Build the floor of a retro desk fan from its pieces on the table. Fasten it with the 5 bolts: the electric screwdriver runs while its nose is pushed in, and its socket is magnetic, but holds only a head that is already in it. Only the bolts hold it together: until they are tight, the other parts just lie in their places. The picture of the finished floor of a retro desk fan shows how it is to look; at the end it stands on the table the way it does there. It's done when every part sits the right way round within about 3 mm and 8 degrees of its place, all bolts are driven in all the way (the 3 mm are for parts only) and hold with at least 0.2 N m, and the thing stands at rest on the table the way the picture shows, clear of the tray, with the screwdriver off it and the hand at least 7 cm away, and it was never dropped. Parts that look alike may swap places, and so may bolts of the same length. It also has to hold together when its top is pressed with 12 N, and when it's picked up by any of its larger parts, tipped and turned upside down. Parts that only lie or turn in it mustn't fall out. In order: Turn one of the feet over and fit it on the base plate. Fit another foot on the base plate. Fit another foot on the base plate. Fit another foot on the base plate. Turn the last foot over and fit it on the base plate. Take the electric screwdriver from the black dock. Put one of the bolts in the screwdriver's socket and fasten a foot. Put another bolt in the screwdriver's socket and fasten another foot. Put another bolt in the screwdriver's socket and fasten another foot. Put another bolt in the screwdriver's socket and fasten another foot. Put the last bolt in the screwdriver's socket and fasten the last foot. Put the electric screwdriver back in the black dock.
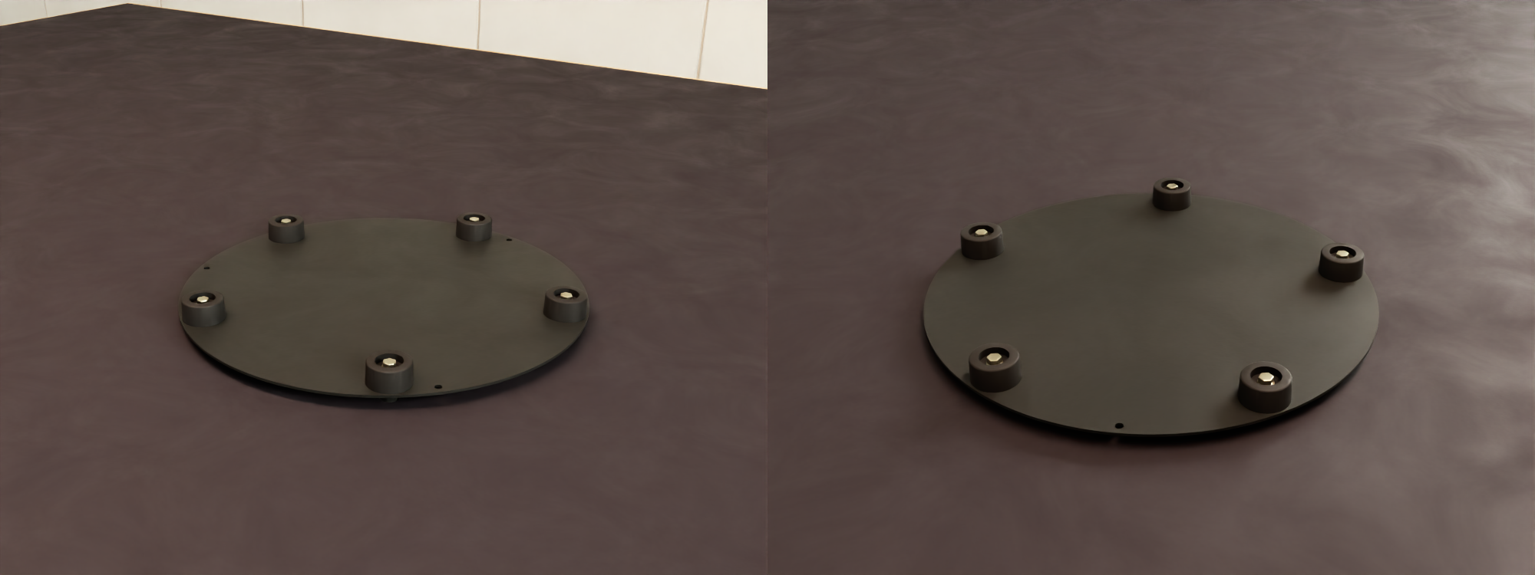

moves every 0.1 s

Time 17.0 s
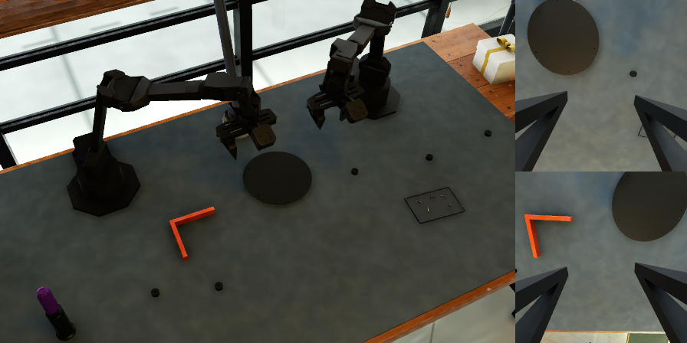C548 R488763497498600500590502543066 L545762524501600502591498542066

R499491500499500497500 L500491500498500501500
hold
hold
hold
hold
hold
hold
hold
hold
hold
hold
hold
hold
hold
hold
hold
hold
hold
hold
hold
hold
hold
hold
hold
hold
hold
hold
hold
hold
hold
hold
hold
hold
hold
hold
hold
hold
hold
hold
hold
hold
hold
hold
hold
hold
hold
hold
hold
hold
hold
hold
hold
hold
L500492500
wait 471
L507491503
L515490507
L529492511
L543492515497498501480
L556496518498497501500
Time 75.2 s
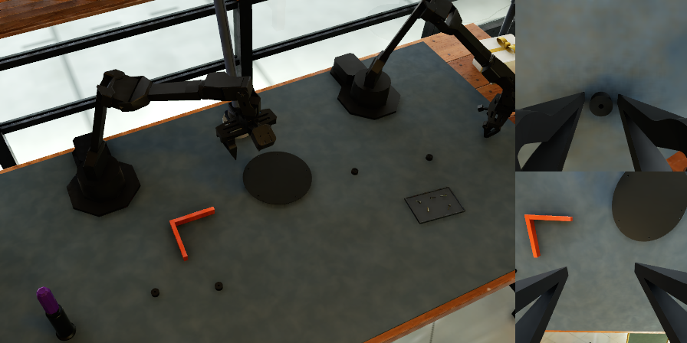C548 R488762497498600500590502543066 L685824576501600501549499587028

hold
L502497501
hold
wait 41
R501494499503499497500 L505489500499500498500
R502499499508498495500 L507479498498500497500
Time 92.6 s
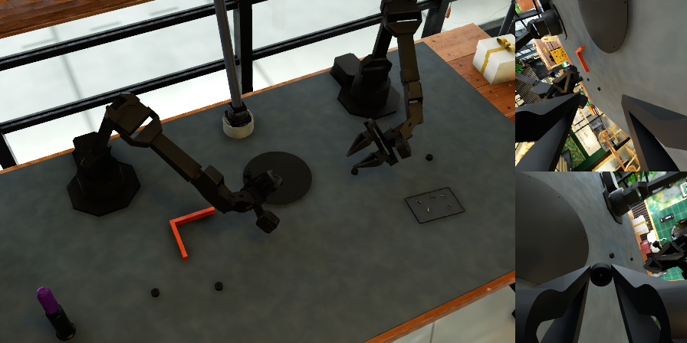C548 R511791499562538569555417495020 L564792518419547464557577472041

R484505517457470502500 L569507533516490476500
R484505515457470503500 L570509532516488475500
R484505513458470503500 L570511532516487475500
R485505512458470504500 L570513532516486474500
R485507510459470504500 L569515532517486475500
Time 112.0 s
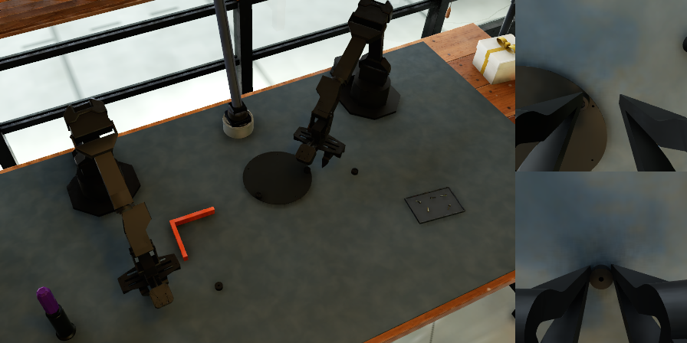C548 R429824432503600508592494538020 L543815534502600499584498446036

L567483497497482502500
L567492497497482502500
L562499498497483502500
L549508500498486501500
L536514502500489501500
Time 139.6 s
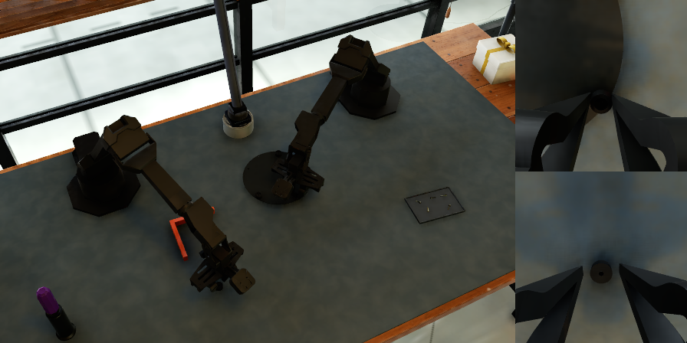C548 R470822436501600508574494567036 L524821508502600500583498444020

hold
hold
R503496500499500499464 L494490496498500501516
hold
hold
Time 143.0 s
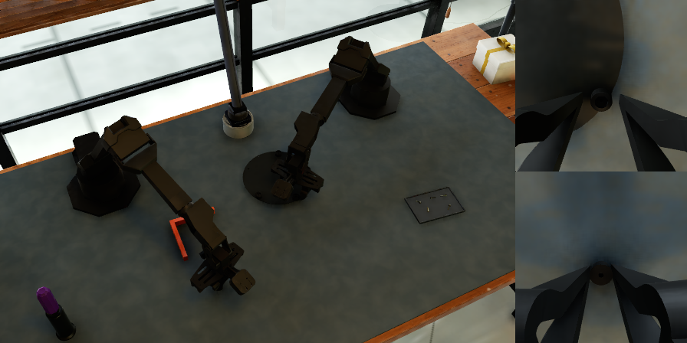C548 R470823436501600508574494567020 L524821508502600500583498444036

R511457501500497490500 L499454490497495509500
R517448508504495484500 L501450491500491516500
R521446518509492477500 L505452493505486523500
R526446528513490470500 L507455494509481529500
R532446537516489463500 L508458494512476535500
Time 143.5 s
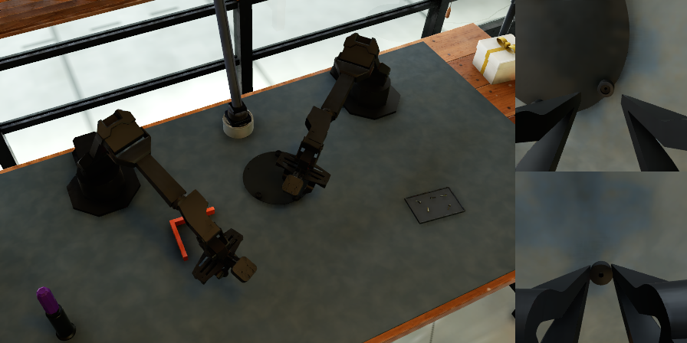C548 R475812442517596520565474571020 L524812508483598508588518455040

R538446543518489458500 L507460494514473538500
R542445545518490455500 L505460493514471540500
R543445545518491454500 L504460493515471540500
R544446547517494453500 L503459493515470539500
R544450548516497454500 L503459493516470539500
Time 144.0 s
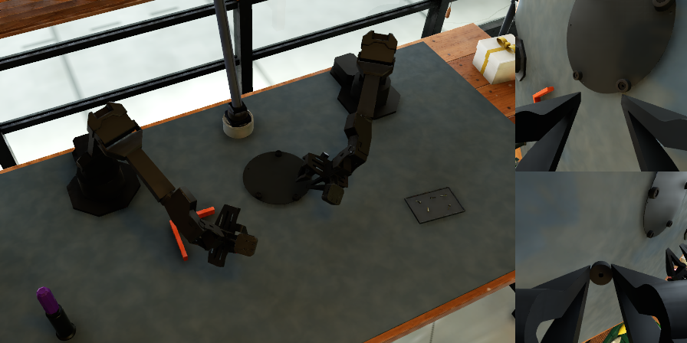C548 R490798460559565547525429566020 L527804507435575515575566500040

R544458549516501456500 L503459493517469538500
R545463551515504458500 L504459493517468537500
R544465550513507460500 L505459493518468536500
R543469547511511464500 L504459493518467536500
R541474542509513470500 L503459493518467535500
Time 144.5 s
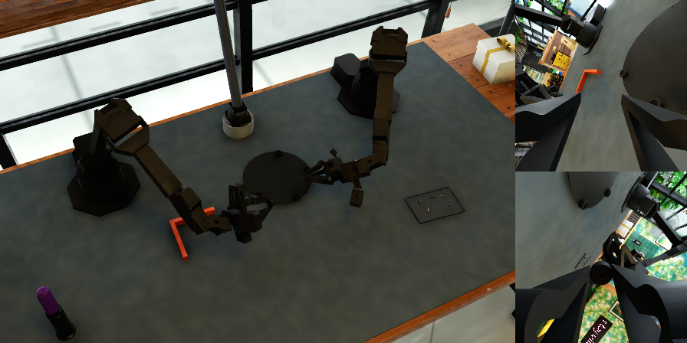C548 R507786478584515552482417553020 L528796505406534496528584547040

R539478536507513476500 L501461493517468533500
R536480529504511482500 L500464491514471529500
R531482521503508487500 L496469488511476523500
R523486514502505492500 L489477487508482517500
R516488508 L484482487505488512500
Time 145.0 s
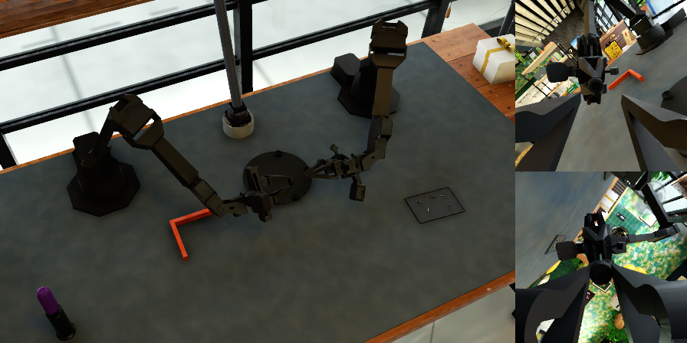C548 R520782490591493540471419551020 L528789501407505464478571567040

L484484490
L487488493
R505488499 L491490495
hold
hold
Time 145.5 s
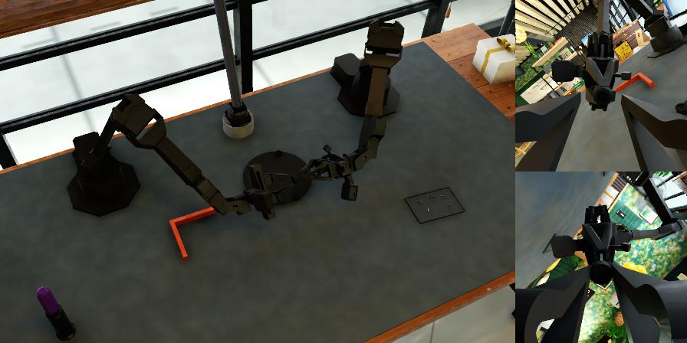C548 R522781491592492539471419551020 L524788499409502459471567568040

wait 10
L496489497
L492490496
L488490494
L485490494
L485489494498500501460
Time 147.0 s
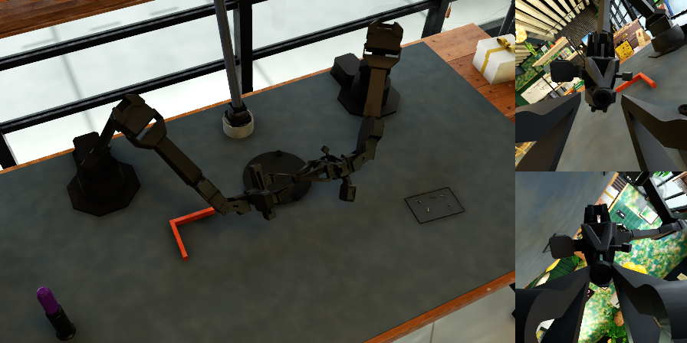C548 R522781491592492539471419551020 L522788498409502458470567568040

L488489495
hold
hold
hold
hold
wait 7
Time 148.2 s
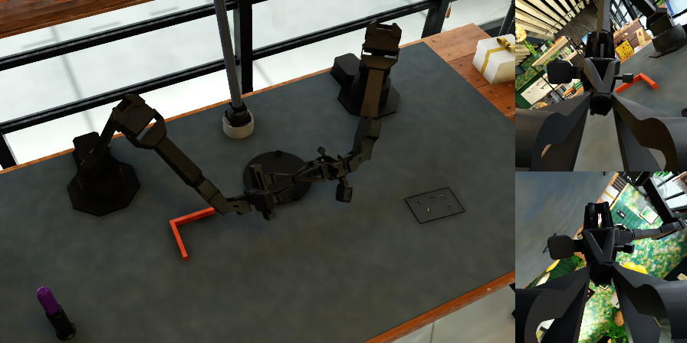C548 R522781491592492539471419551020 L520788498409502458470567568020

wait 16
L496489498
hold
hold
R502488501499500497518
hold
hold
hold
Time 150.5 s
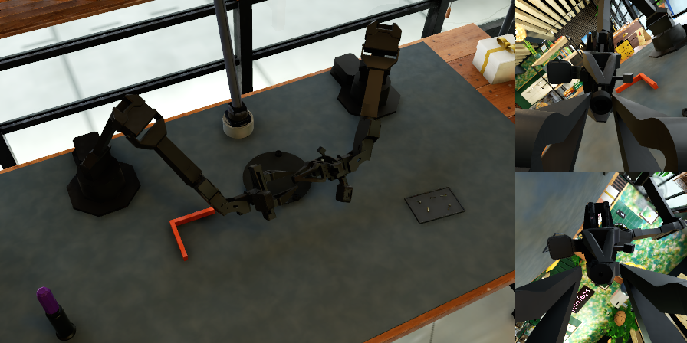C548 R523781490592492539471419551038 L520788498409502458470567568020

hold
R499486500
R494482498498500496500
R486481493500501497500 L499487500497501501500
R475480487502502498528 L502484503496501500500
R463477479507504501500 L502486505494505498500
R452477473512506504500 L499490507491509495500
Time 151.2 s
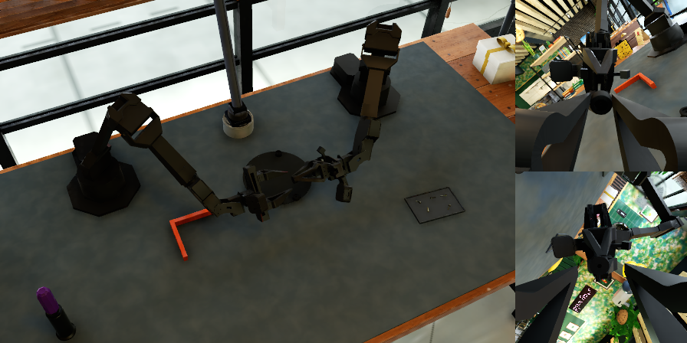C548 R517781488592492538473417549050 L519788499409503460472568568020

R443478470517509507500 L493493513487516490500
R437479467522512508500 L485495518483523485500
R434479466525515508500 L479500523480529480500
R433480466528517507500 L477504525478532476500
R432480466528518506500 L474507526477534475500
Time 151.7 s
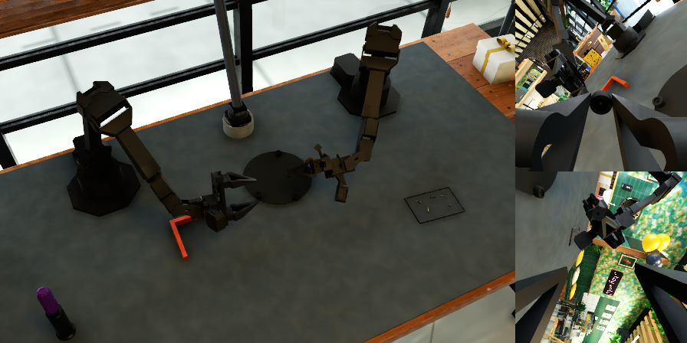C548 R493778476598496520491403522066 L515791506403519486507582557020

R431482466528519504500 L473508527476535474500
R430484465528520502500 L473509526475535473500
R429486466528521501500 L474509525474535473500
R429488467527522499500 L475509524474534473500
R429489467526524497500 L475509524474534473500
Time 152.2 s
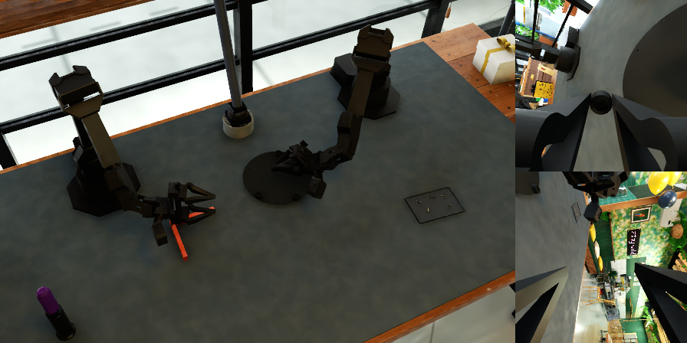C548 R469775464600498495497401484066 L507797516415550516552583520020

R429491468526525495500 L475510523474533473500
R429493468526525493500 L475510522474533472500
R429495468525526491500 L475511521473532472500
R429497467524526489500 L475511520473532472500
R429497468523526487500 L474511520473531473500
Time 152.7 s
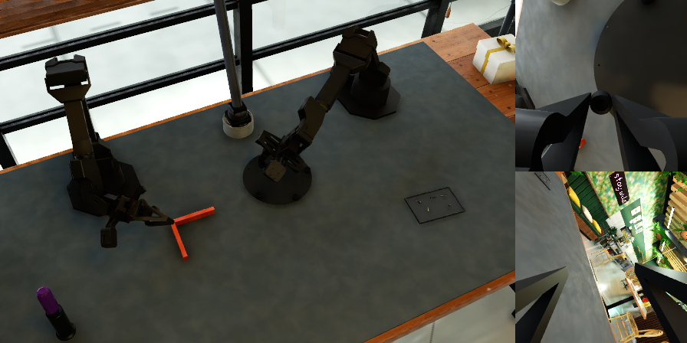C548 R441774451592499461479415452066 L499805526451584525577554466020

R429498468523526486500 L474511520474531473500
R429499467523526484500 L475511518475528475500
R429500465522525483500 L476511515477524479500
R428502465521524481500 L481512510481519484500
R428504466520524480500 L488515507486513488500
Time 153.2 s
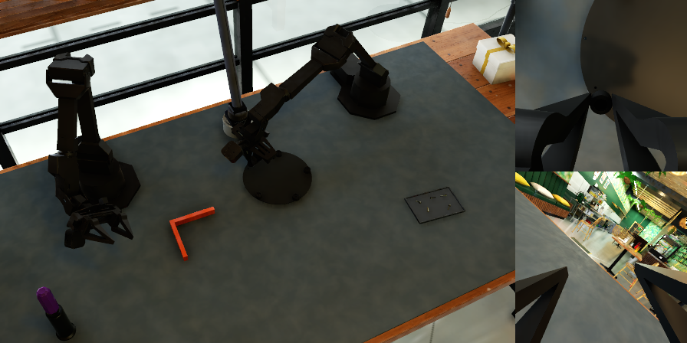C548 R410776437570501429440447440066 L490815536494600505565508424020

R428503465518523479500 L493513502491508493500
R429503464516521478500 L496509499
R429503463515520477500 L498504499
R430504463513518477500
R439502463511516479500
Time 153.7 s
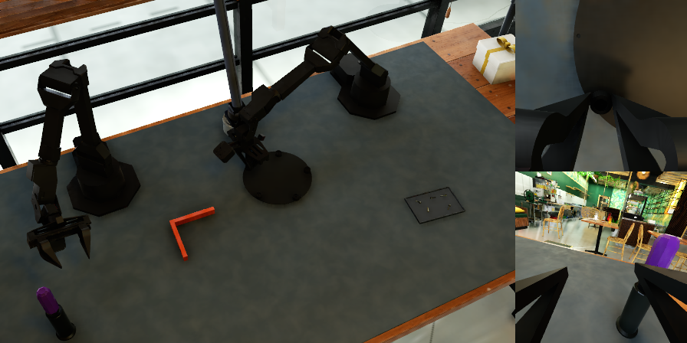C548 R383780425547504412413486453066 L489820537501600498559498420020

R452502461508512482500
R471499461505508487500 L497495500
R486497462502505492500
R498495467500503496500
R505493473
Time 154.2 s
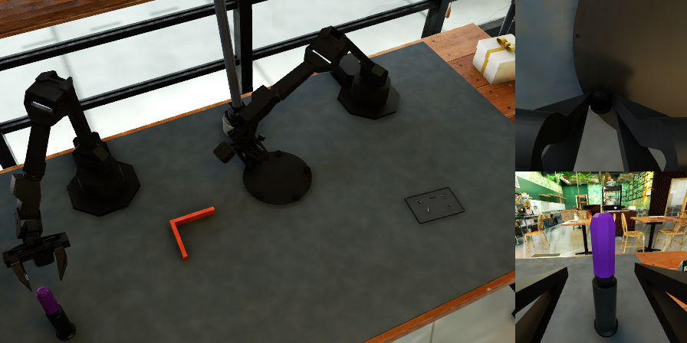C548 R371782412537505407407506463066 L490821537501600498559498420020

R505492481
hold
R500492493
hold
hold
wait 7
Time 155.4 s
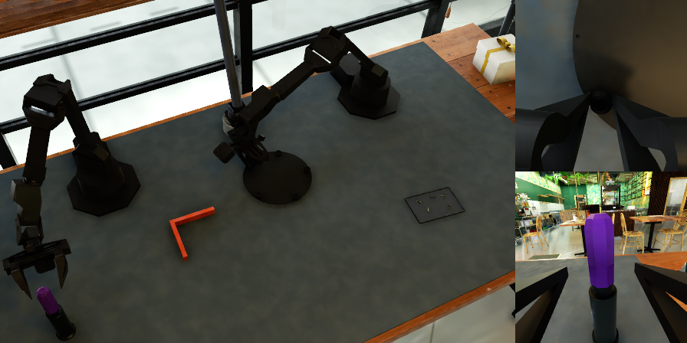C548 R372782408537505407407507464066 L490821537501600498559498420020

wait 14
R501492496
R502492492 L497494500
R503492487 L496496500
R507492480 L496497500
R510492475498500499500 L497497500499500501516
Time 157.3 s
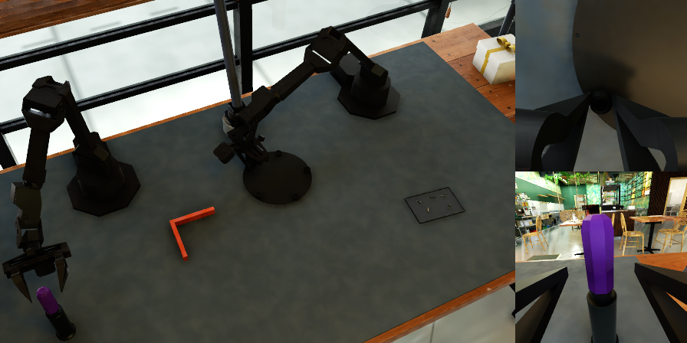C548 R373782405537505407407507464066 L489821537501600498559498420020

R511492475
R510492479
R506492485
L497495500
hold
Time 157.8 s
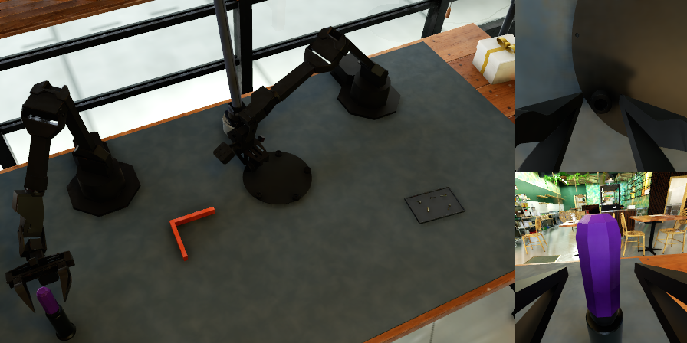C548 R376783400537505407407508464066 L489822537501600498559498420036

R500491495497500500460
R501491495497499500460
R501490496497499500460
R501490496497499500460
R501490497497500500460
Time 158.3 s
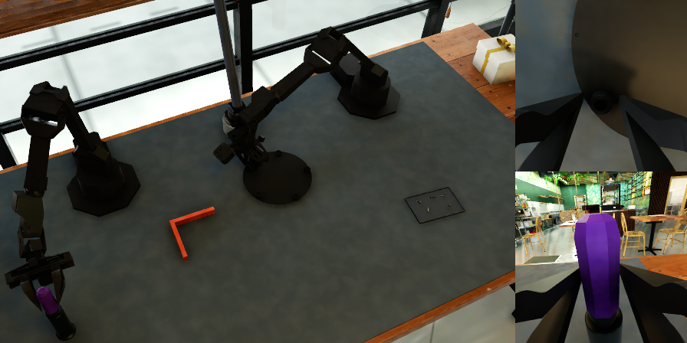C548 R376783399537505407407508464036 L489822537501600498559498420036

R500490496497500500464
hold
hold
L497494500
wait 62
R500489497 L497492499
R501480497496500500500 L496481496497500503500
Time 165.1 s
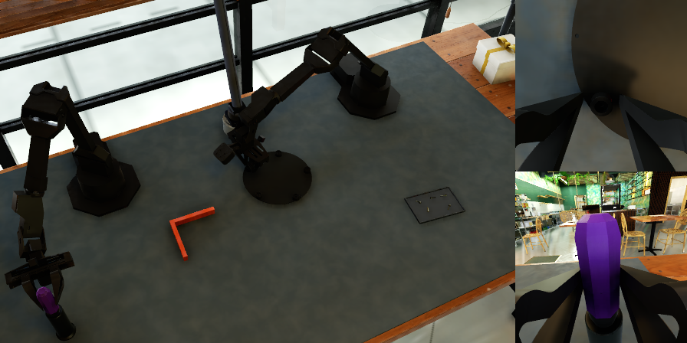C548 R376783399537505407407508464030 L490822537501600498559498420036

R502468497494499501500 L496468492496499504500
R502454497 L503461491497496504500
R501441498493499501500 L512456490497492503500
R501430499493499501500 L526454486498485503500
R502424500494498501500 L541458484499479501500
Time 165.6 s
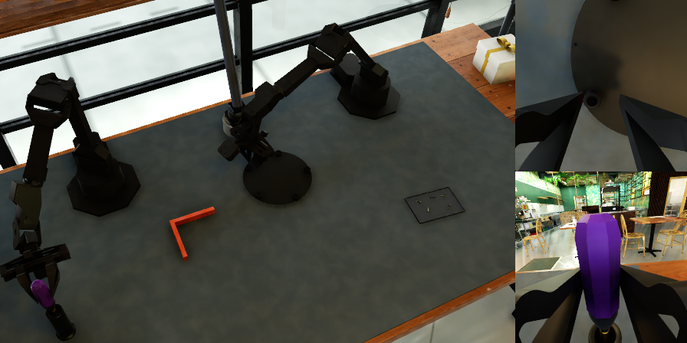C548 R376772399538505408408510463030 L494816536502600499566498425036

R506420502494497501500 L555465481499472501500
R510419505494496501500 L564469480499467501478
R517427511494496502500 L569472480499464501500
R527437518495495502500 L572475481499463501500
R538448527495494502500 L573477482498462501500
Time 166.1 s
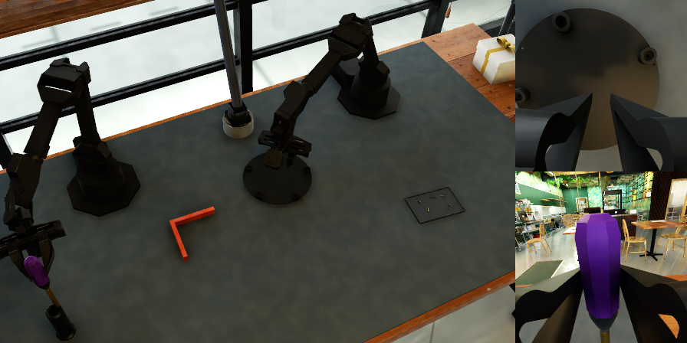C548 R381752402542505409410511459030 L519810529505600503592496462014

R547454534494493501500 L573479483498462501500
R553462541493492501500 L573480484497461501500
R558470545493490501500 L573481485497460501500
R560474548493489500500 L573482486496459501500
R560476549493488499500 L574484486496459501500
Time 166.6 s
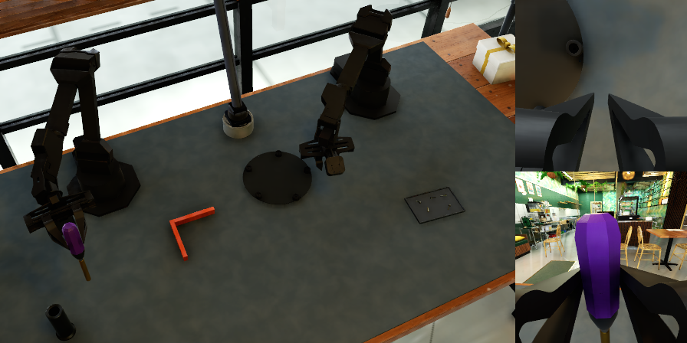C548 R399743415551502414414506449030 L545808523505600505599495510014

R560477549493487499500 L574487486496459500500
R559478549493486499500 L574489486496458500500
R558479549494485498500 L575490486495458500500
R558479549494484498500 L575491486495458500500
R557477548494483497500 L576494485495458500500
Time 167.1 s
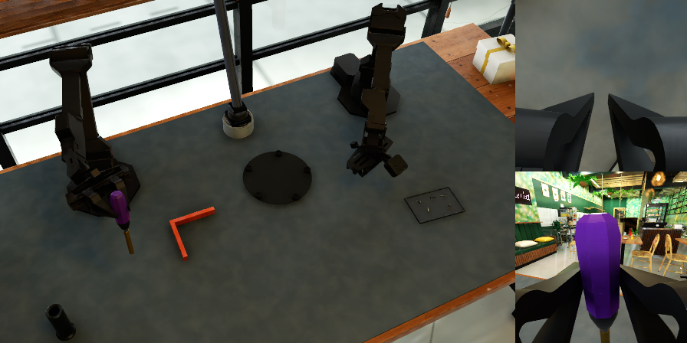C548 R425738434569497427427503431030 L577808517503600506573494568014

R557474547494482497500 L575497483495458500500
R558477545496482497500 L574501483495458499500
R559483542498482498500 L574504483495458499500
R560484541499482498500 L574504483494458499500
R561483539499482498500 L574503483494459499500
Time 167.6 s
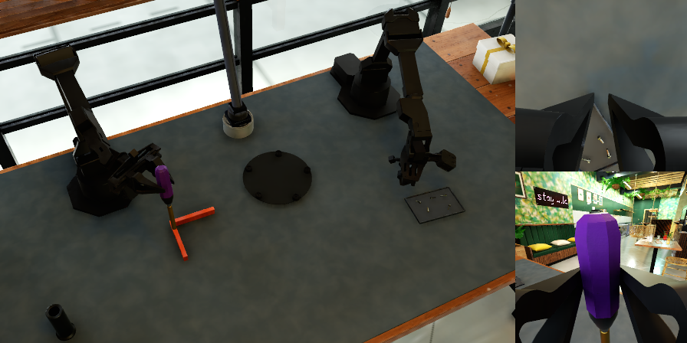C548 R446736449583497444444504417030 L602811513502600504529496596014

R561483538500482498500 L571504484494462499500
R561483538500482498500 L564507486494467499500
R562483538500483498500 L551509488494474499500
R563484538501484499500 L538511490495481499500
R564485539501484499500 L523511493496489499500
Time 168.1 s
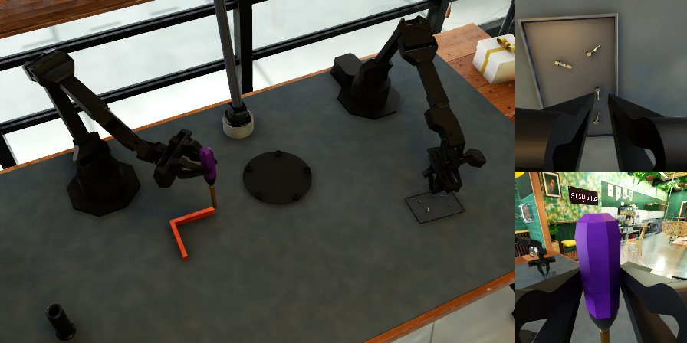C548 R471736463594500465465506406030 L625817510502600500486500599014

R565486539501485499500 L511511497498494499500
R564488539501486499500 L505506498
R564489539501487498500 L502503500499499500500
R564489539500488498500
R563488539500488498500
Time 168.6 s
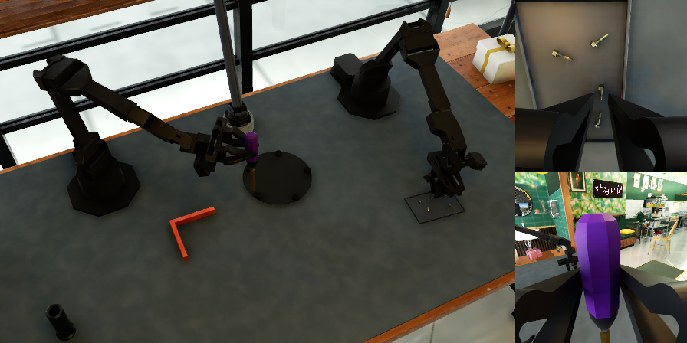C548 R496738478599504484483509402030 L628821509502600500482501598014

R558487538500490498500
R552487535500491497500
R541486529500493497500
R530485521
R518483512
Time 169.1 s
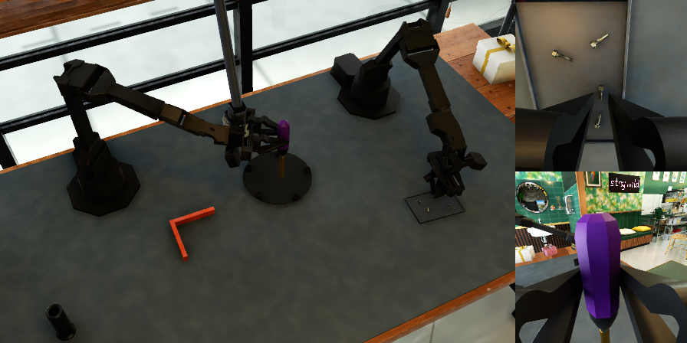C548 R516741491600507495495510401030 L628821509502600500481501598014

R509481506500499496500
hold
hold
hold
hold
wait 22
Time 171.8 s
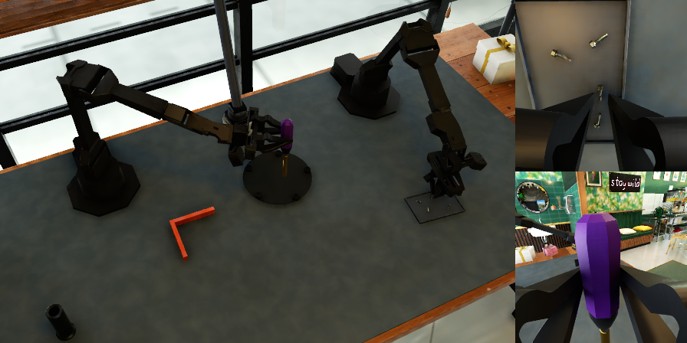C548 R518741491600507496495510401030 L628821510502600500481500598014

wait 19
L502495497
L501494494
L500494491
L500495489
L501495489
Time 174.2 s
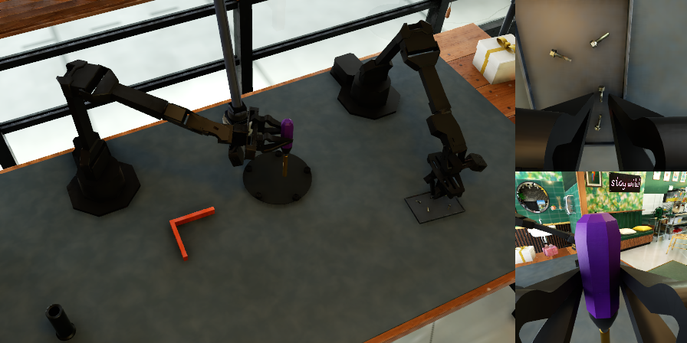C548 R518740491600507496495510401030 L628822509501600501481499598014

L500497490
L500496491498500499486
hold
hold
L499494494
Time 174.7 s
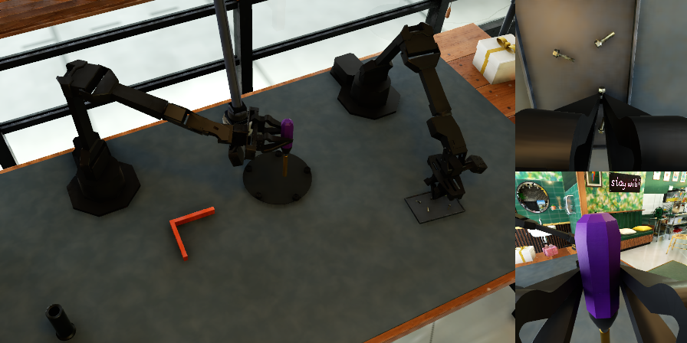C548 R518740491600507496495510401030 L628823508501600501481499598002

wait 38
L499488493497500499500
L500477491496500499500
L498467491494498500500
L495459491493495503500
L486454493491490509500
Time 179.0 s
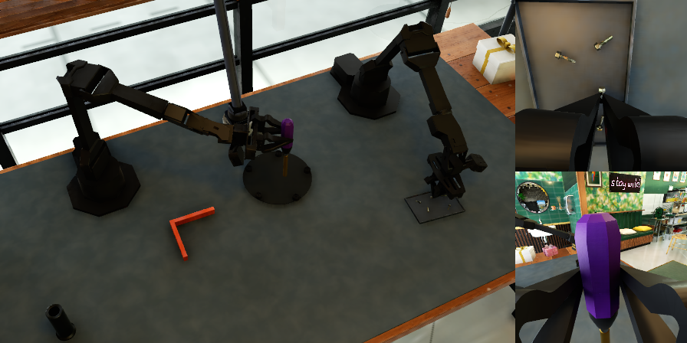C548 R518740491600507496495510401030 L627821509501600502480498598002

L474455497491486516500
L462457499491480523500
L451460501492476529500
L442462500494473534500
L435463498496473537500
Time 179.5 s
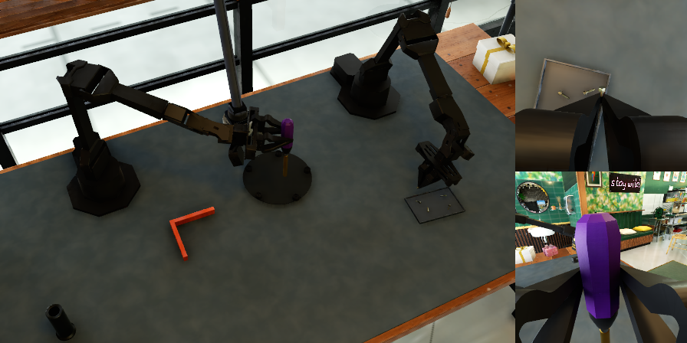C548 R518740491600507496495510401030 L614810509475596493459496591002

L433463497498474539500
L434464497500474540500
L434465497503475540500
L434466496506477540500
R500482503 L432469496510478541500
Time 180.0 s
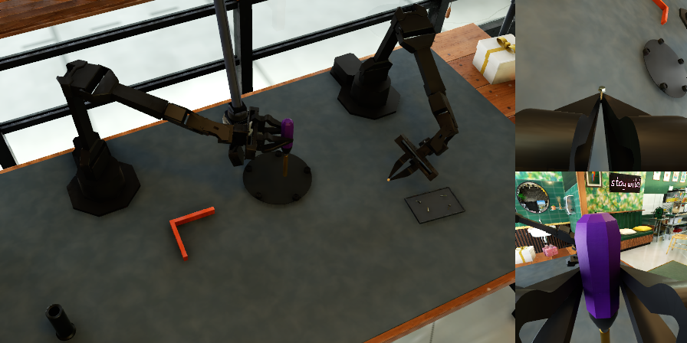C548 R518740491600507496495510401030 L586801509431569478438460567002

R501481504 L431474496513479541500
R505478506499498496500 L430477497516480541500
R510475510499496496500 L430479497518482541500
R519470515500493496500 L429481497521483540500
R528466521499491497500 L430482497522485539500
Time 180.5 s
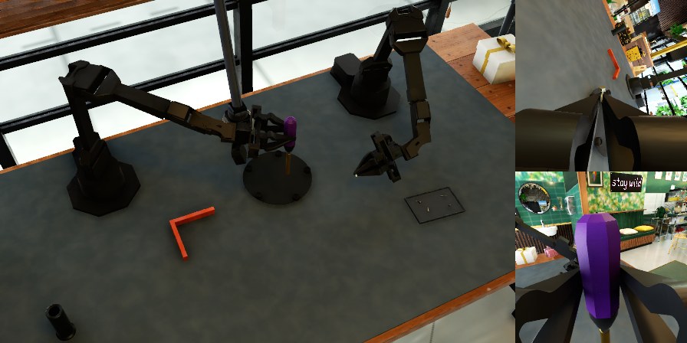C548 R521739492600507498497511401030 L560794508411532468457417537002

R534464525498490498500 L434483498522487536500
R536464527497490498500 L440485498520488532500
R532468524496492498500 L452488499517490526500
R524472519496495498500 L465490499513493520500
R515475512 L478493499508495513500
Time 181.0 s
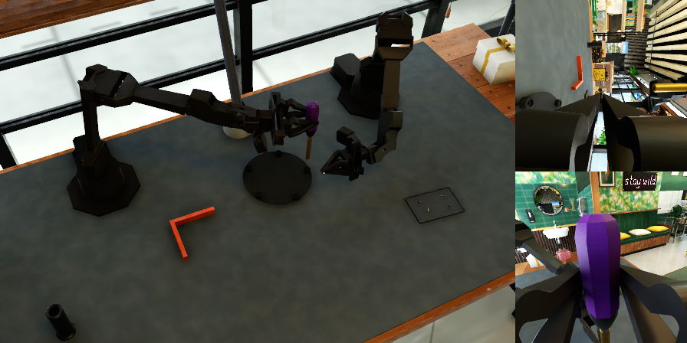C548 R534734500599510509508512401030 L538791508409506459491401507002

R508476507 L489494499504497508500
R503477504498499496500
R500478502
L498495501
hold
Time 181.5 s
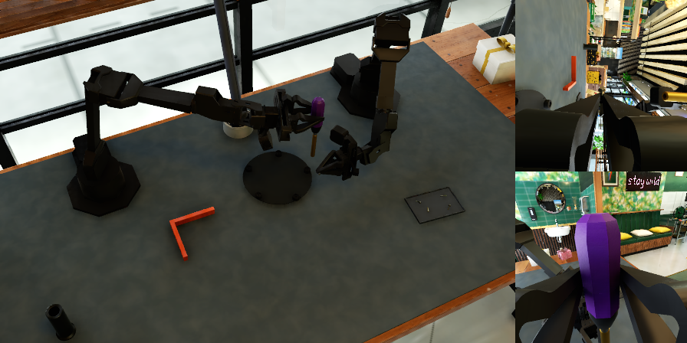C548 R536733502599511510509511401030 L535790508410502456497400502002

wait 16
L498493500498501501500
L499490498493502499500
L499486495487503496500
L498481494478505492500
R496478500 L498477492470508489500
